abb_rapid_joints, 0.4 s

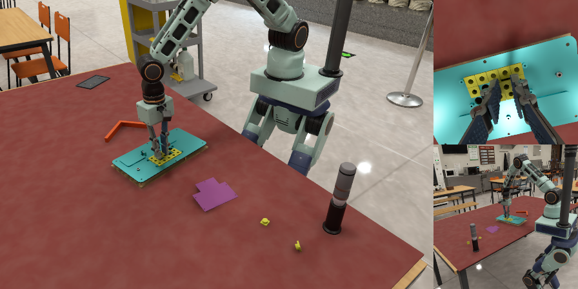R joints 4 45 -15 96 16 42 65, 537 -138 57, 0 1 -100, 100 -4 0, 18. Torso joints 329. Base. Camera 1086 568 671, -63 -54 -56, -65 76 -1
MoveAbsJ [4.5,44.7,-15.0,95.7,16.3,41.9,64.8], vmax, fine, tool0;
g_MoveTo 18.5;
Set_torso [328.9];
Set_base [0.0,0.0,0.0];

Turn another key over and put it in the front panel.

MoveAbsJ [4.5,45.6,-15.0,95.5,16.4,40.9,64.8], vmax, fine, tool0;
g_MoveTo 12.8;
Set_base [0.1,0.0,0.0];
